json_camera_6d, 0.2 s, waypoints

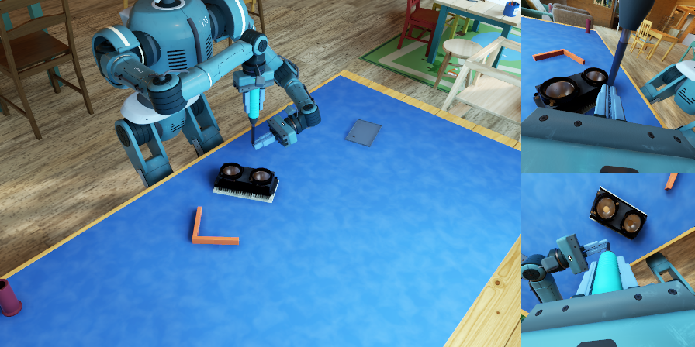R -22 -202 1473, -1 77 64, -90 27 -34, 34. L -13 -93 1573, -86 48 -17, -46 -58 67, 2. Base. Camera 1056, 2 -76 -65
{"right": {"position": [-0.022, -0.202, 1.473], "rotation": [0.429, 0.583, -0.690, -0.903, 0.266, -0.337], "gripper": 0.034}, "left": {"position": [-0.013, -0.093, 1.573], "rotation": [-0.220, -0.656, -0.722, -0.460, -0.583, 0.670], "gripper": 0.002}, "base": [0.000, 0.000, 0.000]}

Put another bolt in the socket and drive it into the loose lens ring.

{"right": {"position": [-0.022, -0.204, 1.471], "rotation": [0.429, 0.584, -0.689, -0.903, 0.265, -0.338], "gripper": 0.000}, "left": {"position": [-0.013, -0.093, 1.573], "rotation": [-0.223, -0.650, -0.727, -0.460, -0.587, 0.666], "gripper": 0.016}, "base": [0.000, 0.000, 0.000]}
